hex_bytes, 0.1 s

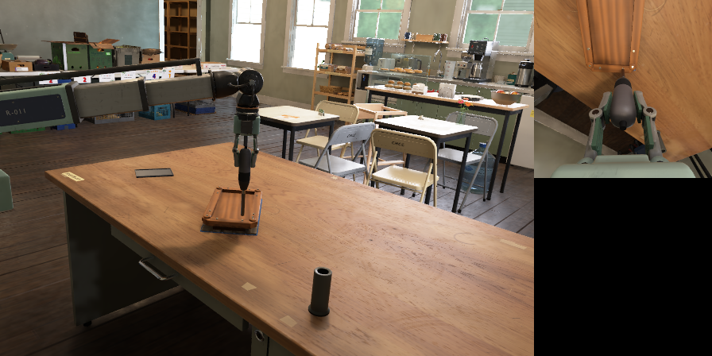R -43 353 1238, 0 100 -1, 100 0 4, 34. Base. Camera 578, 2 31 95, 100 -6 0

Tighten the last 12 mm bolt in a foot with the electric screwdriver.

7FE8627A3800800800BEF800800800
